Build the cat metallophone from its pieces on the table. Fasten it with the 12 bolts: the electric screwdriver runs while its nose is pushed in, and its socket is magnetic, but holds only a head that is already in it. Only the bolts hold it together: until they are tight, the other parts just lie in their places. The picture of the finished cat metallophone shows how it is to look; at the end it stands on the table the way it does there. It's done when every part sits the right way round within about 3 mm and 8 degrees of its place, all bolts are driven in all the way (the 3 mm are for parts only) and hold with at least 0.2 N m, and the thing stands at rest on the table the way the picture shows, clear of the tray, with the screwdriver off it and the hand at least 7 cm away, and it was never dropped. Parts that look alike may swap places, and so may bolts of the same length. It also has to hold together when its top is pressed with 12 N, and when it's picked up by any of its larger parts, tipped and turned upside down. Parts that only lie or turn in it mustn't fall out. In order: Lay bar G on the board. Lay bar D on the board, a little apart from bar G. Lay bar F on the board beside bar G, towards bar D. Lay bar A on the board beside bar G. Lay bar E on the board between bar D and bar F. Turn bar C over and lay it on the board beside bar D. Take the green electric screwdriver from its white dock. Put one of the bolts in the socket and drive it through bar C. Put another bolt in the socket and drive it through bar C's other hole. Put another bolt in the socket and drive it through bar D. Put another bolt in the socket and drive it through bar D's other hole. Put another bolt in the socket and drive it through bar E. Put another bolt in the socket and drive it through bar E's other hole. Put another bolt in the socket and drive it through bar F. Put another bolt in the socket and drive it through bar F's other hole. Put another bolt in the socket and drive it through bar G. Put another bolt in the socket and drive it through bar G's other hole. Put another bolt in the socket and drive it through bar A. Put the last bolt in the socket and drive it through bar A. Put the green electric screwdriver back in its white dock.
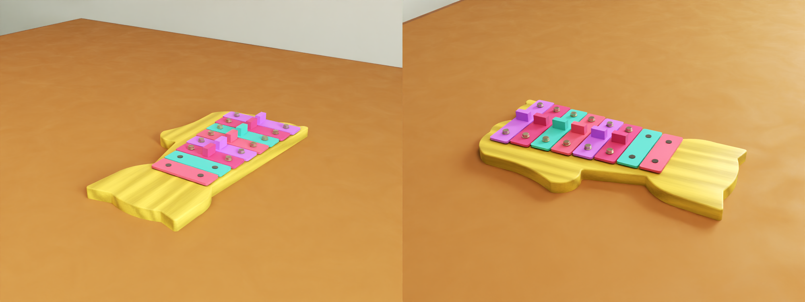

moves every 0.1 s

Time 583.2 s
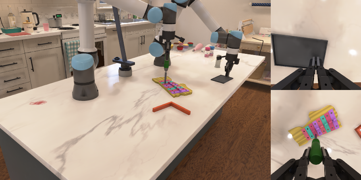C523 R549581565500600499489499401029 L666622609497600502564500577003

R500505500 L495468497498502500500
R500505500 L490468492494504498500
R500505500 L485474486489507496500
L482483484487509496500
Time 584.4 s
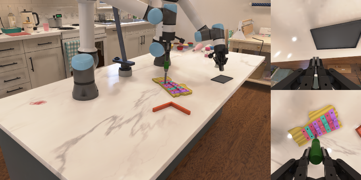C523 R549582565500600500489500401029 L647606592507588454587518546003

L481501485485510495500
R500505499 L481501484485509496500
L481501484485510496500
R499505500 L481501484485510495500
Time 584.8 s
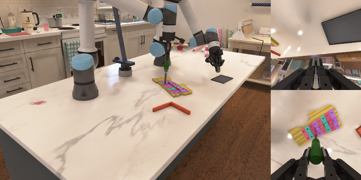C523 R549582565500600500489500401029 L638606584505574433595518527003

L482501484485510496500
L481500484485510496500
L481500485485509496500
R500504500 L481501485485509496500
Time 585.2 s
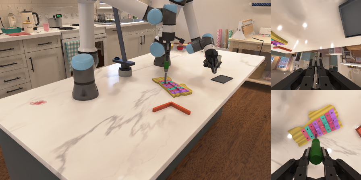C523 R549582565500600500489500401029 L629606578499559419598515510003

L480501485484510495500
L481501485484510495500
L482501486485510496500
L485501489488508497500
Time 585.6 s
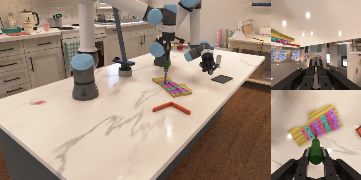C523 R549582565500600500489500401029 L622606572492543410600508495003

L489500492491506498500
L494500495494504499500
L498501498
hold
